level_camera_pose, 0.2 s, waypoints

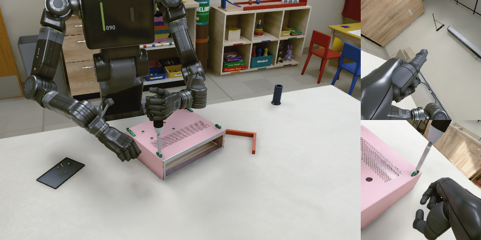R -172 705 904, 24 96 14, 86 -14 -50, 4, tips 18 33 106, 18 60 107, 6 44 74, -10 40 66, -21 39 59. L -129 473 901, -100 -9 -2, -3 12 99, 0, tips 66 -95 80, 22 -43 78, 5 -35 71, -11 -33 69, -29 -46 77. Base. Camera 792, 0 52 85, 100 0 0
R457676476524596514586486450004t500500500i500500500m500500500r500500500l500500500 L468618475400491498497512599000t500500500i500500500m500500500r500500500l500500500 B500500500

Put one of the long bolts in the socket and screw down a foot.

Rt500501500 L468619475400492498497512599000t498499500i500499497m500498496r500499496l500500499
